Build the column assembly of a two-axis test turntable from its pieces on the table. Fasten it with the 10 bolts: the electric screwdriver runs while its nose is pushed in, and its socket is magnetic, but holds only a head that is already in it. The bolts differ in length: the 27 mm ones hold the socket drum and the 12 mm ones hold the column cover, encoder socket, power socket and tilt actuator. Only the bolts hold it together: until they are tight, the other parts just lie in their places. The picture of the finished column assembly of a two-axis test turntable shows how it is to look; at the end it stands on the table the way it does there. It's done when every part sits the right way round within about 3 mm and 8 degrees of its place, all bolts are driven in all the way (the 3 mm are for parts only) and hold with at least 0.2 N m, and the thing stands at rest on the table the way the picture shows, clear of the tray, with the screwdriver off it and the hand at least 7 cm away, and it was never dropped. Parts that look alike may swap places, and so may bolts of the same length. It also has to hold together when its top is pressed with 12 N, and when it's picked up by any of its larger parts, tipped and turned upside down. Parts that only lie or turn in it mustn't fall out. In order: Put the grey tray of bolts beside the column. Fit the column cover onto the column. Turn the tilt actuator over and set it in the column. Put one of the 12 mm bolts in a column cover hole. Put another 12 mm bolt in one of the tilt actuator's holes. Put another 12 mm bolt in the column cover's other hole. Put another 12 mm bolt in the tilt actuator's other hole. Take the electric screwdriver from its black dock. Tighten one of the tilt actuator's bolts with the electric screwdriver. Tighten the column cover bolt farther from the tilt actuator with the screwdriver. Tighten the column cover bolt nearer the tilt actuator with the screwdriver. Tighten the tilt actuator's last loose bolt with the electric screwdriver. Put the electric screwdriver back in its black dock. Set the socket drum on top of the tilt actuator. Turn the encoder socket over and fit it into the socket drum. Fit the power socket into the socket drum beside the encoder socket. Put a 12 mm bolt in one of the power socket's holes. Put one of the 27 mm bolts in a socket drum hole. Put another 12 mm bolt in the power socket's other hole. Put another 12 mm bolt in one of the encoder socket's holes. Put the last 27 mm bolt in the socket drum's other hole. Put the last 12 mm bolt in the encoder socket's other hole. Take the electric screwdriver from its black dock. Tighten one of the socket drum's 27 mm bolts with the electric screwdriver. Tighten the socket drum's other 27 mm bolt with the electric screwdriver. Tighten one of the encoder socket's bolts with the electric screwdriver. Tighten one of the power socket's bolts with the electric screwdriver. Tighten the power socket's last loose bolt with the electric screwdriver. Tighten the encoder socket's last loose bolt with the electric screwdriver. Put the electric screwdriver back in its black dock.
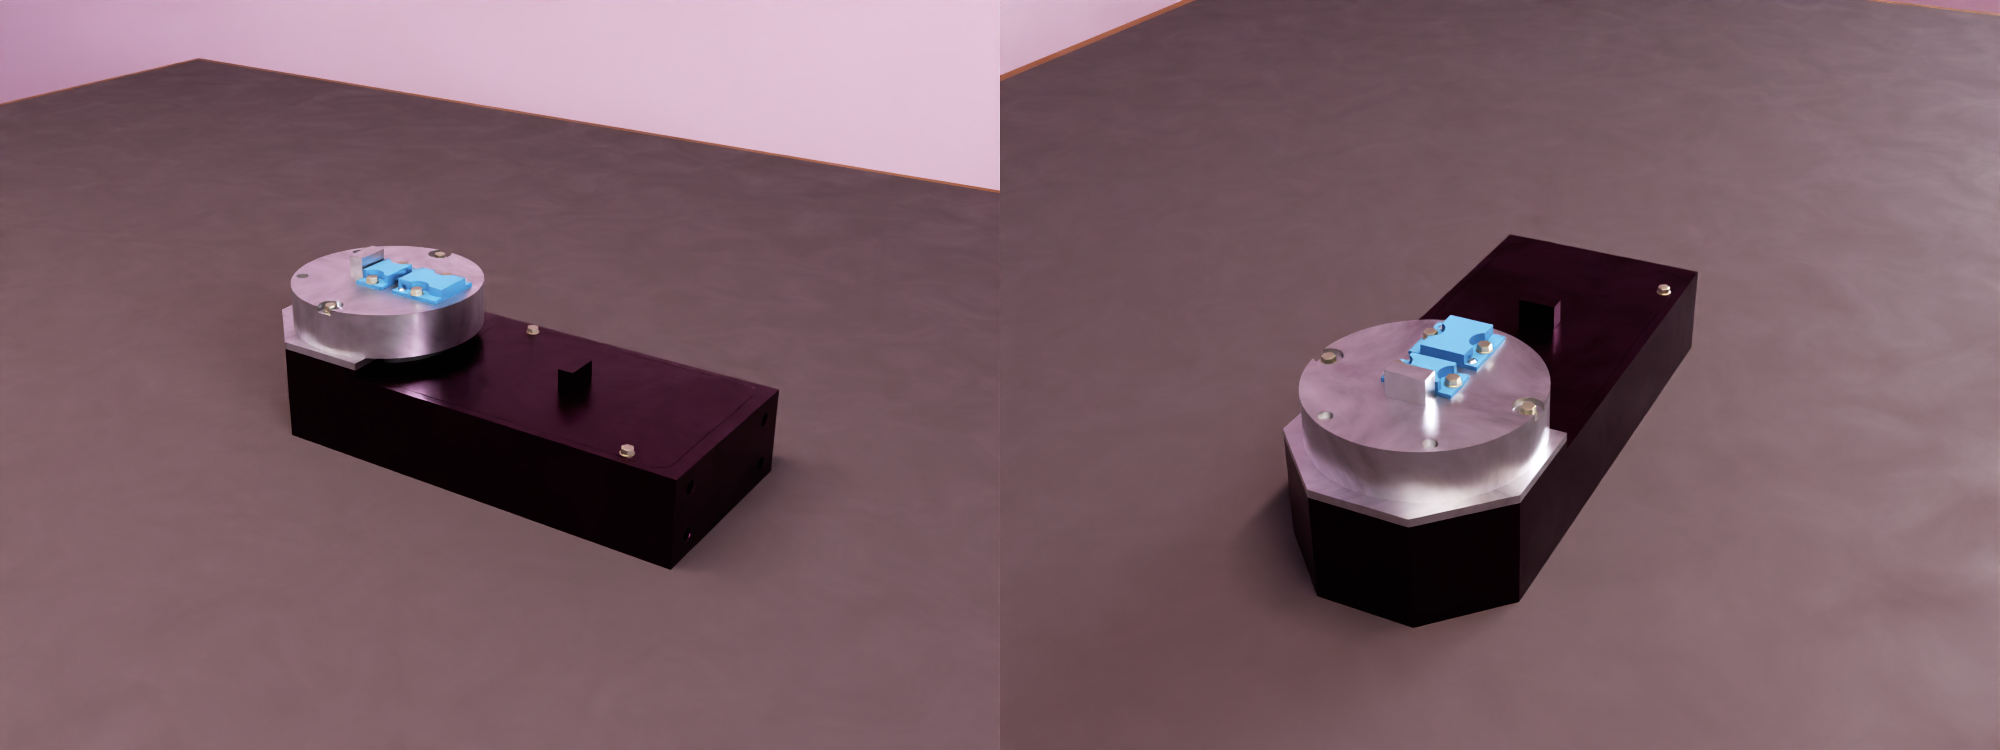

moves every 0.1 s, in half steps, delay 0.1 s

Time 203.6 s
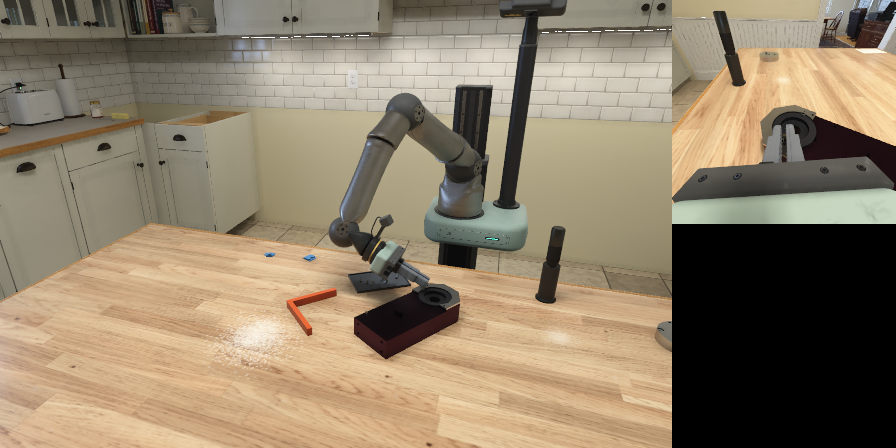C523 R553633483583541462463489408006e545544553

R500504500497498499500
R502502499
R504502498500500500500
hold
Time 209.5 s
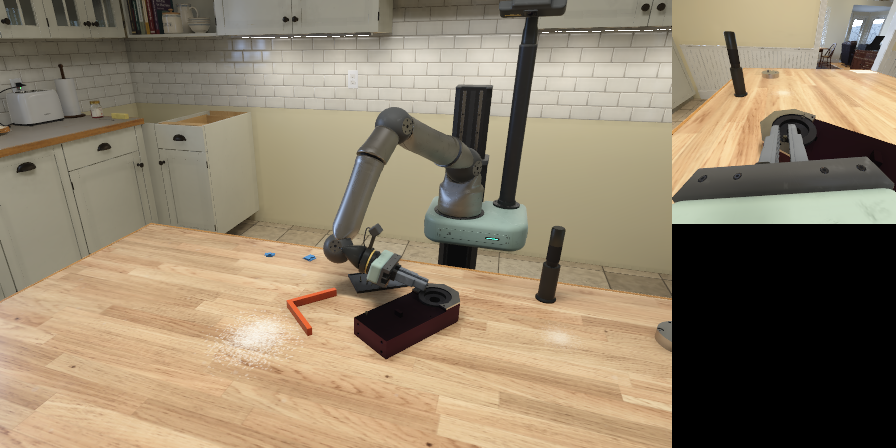C523 R552634484589524460462488408012e539553553

hold
hold
hold
hold
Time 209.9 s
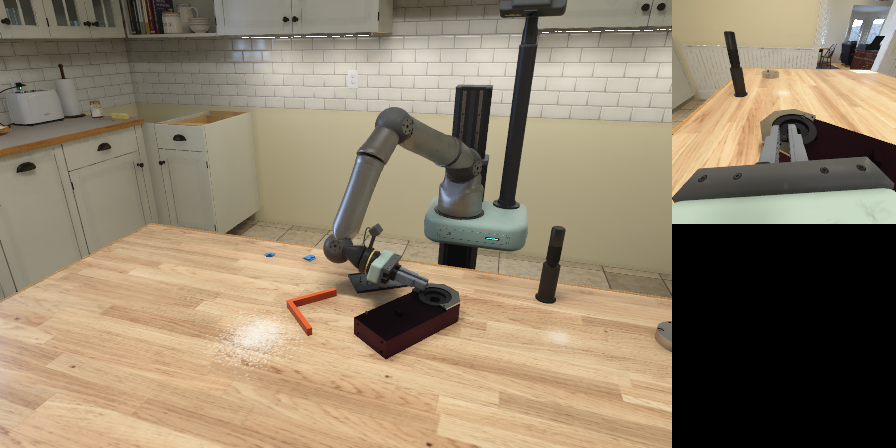C523 R552634484589524460462488408012e539553553

hold
hold
hold
hold
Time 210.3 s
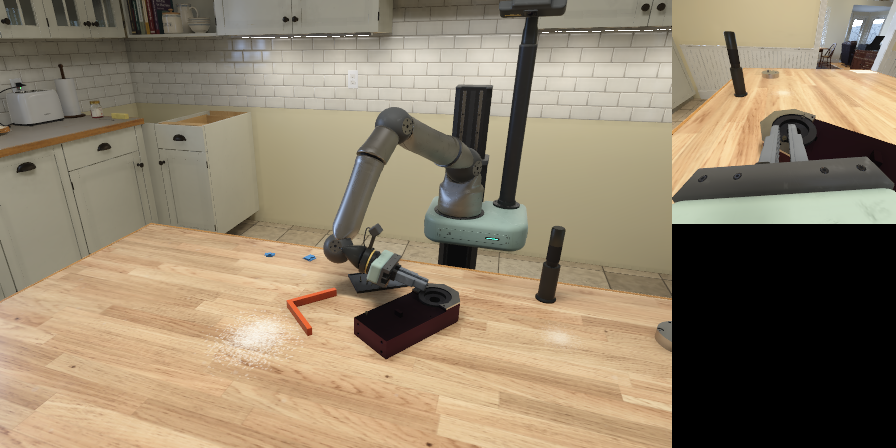C523 R552634484589524460462488408012e539553553

hold
hold
hold
hold
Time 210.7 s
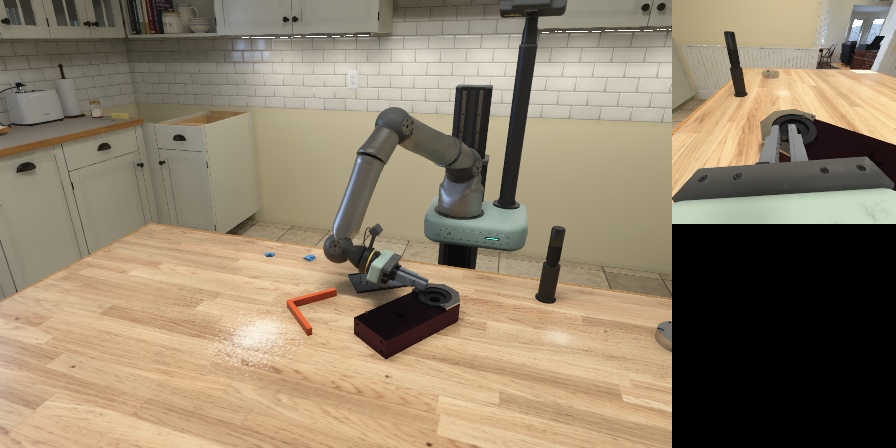C523 R552634484589524460462488408012e539553553

hold
hold
hold
hold
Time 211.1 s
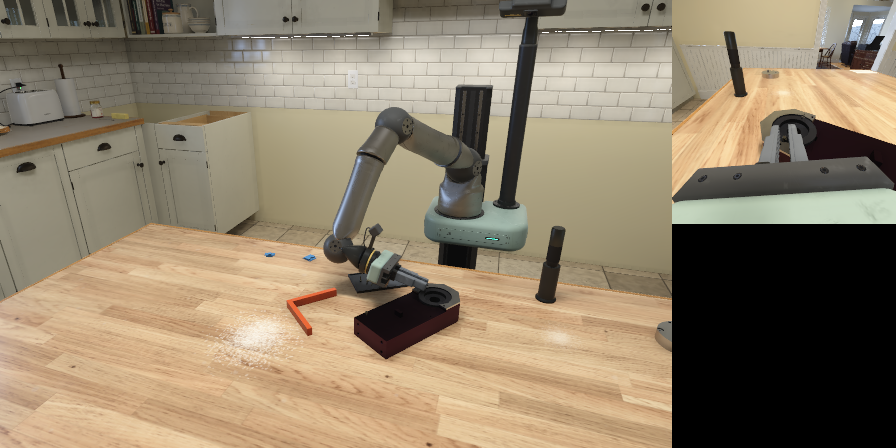C523 R552634484589524460462488408012e539553553

hold
hold
hold
hold
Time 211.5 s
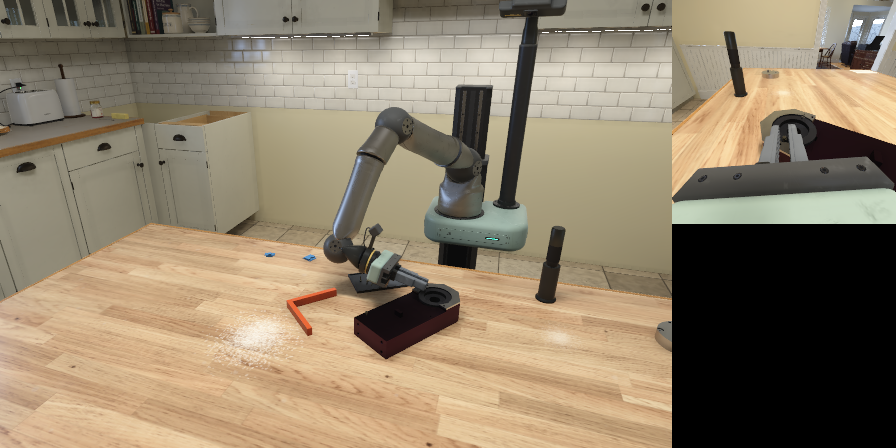C523 R552634484589524460462488408012e539553553

hold
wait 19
R498498501
R493494504501500502500
R487488509504500507500
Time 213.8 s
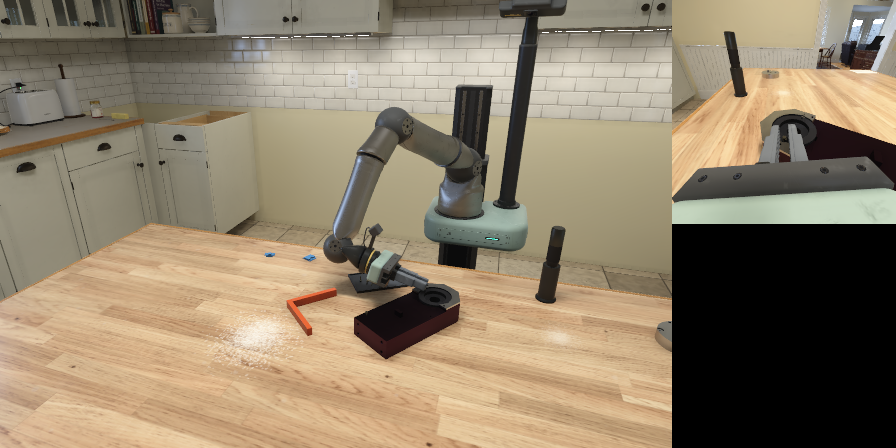C523 R552633484588524460462488408012e539553554

R479484515506500512510
R470486524511498521500
R462488531515496530500
R457492535517494538500
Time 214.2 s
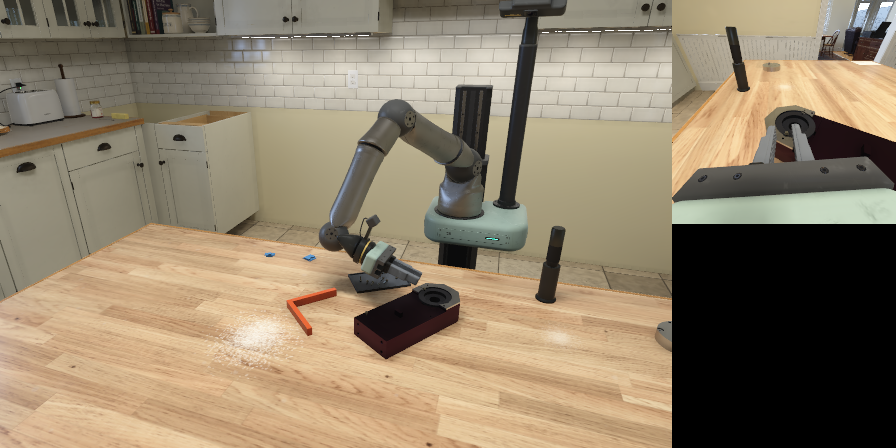C523 R546631488585538463464489407022e543544556

R454500537518494545500
R455506539520492548500
R457510540520492548500
R457514540517492547500
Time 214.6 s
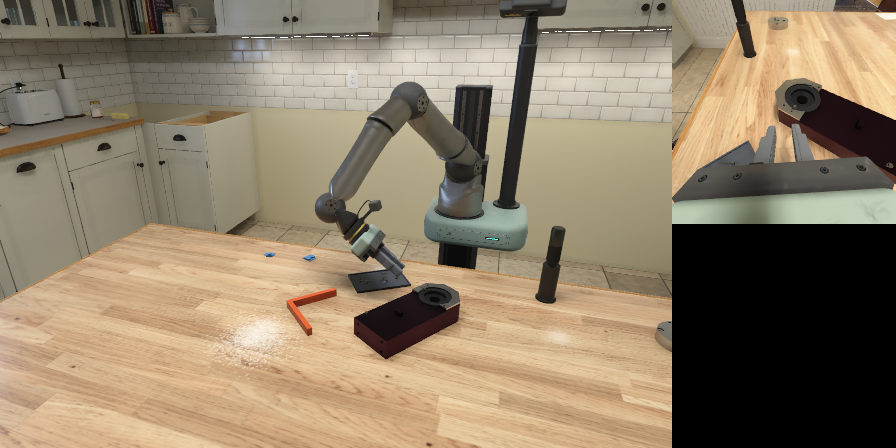C523 R536631498565572476473492404022e552534557

R457516540516492550500
R459518539516492550500
R460522536514492549500
R462530535514490549500
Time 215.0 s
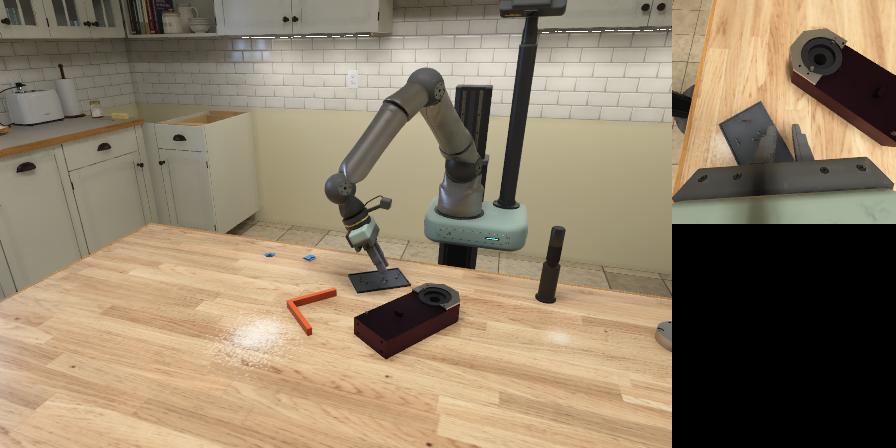C523 R526635506535593489481495402022e563527557

R465534533513490547500
R471538526511492539500
R477538521508494529500
R487532514506496520500
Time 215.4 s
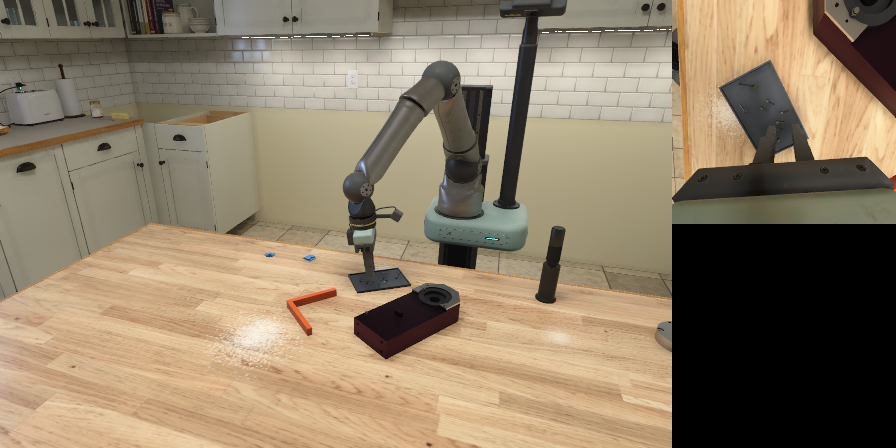C523 R520642512509600497488498401022e570525554

R493524508502498513500
R497516504
R500508500501500502500
hold
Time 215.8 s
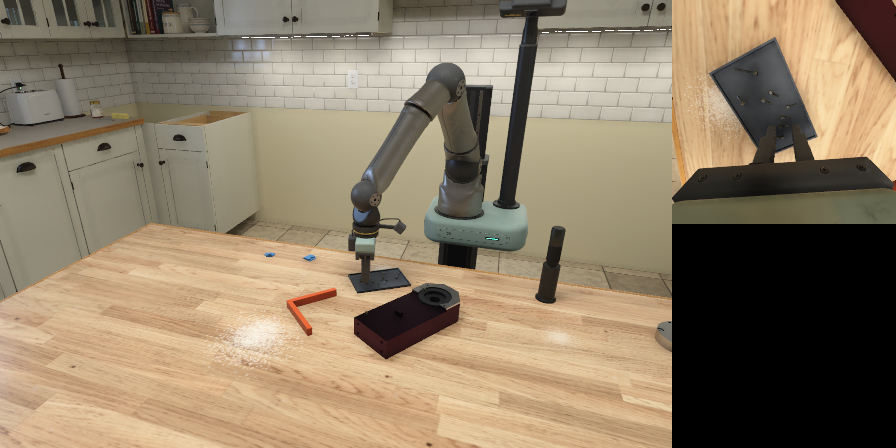C523 R519647513501600499490499401022e571526552

R500502500
hold
hold
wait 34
R500502500500502500500
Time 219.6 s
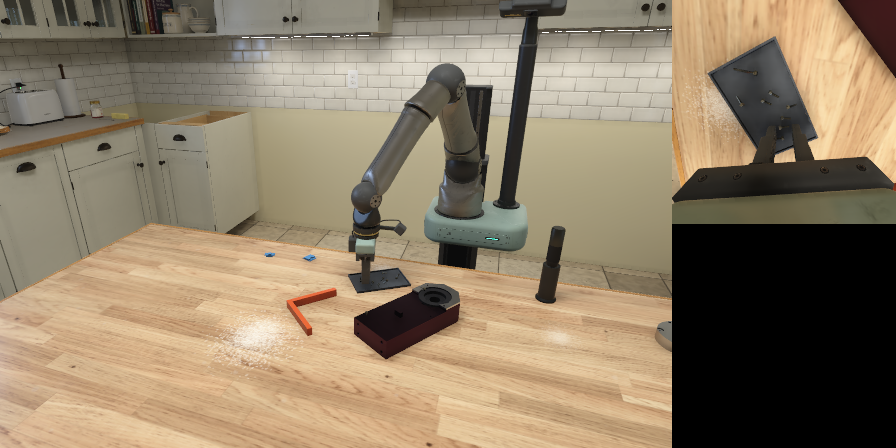C523 R519647513501600499490499401022e571526552

R500506500500504500500
R500508500500506500500
R500506500
R500506500
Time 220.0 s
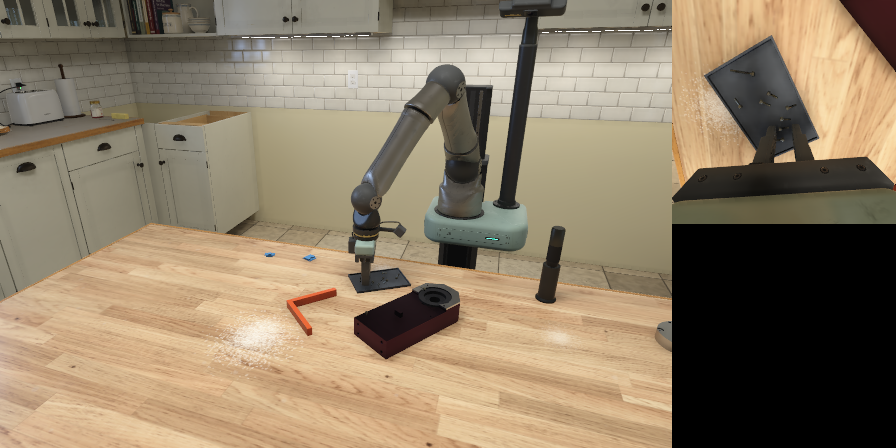C523 R519649513501600499486499401022e571527551

R500506500
R500504500
hold
R500500500500500500478
hold
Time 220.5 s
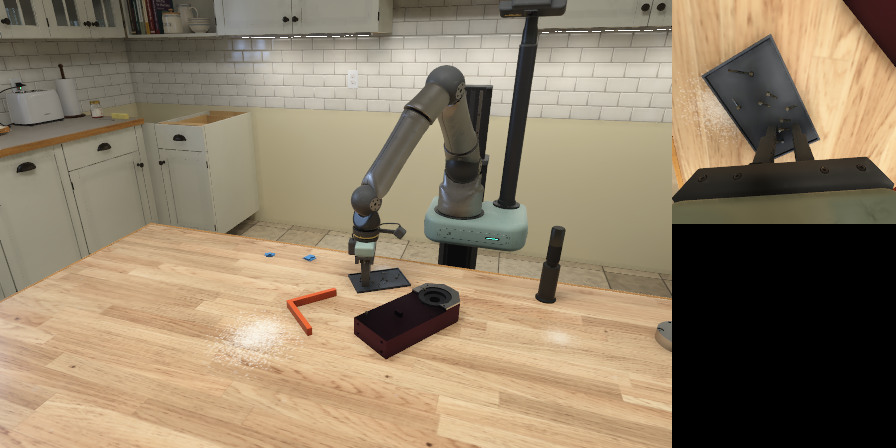C523 R519649513501600499486499401014e570527551

hold
hold
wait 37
R500496500
R502490504
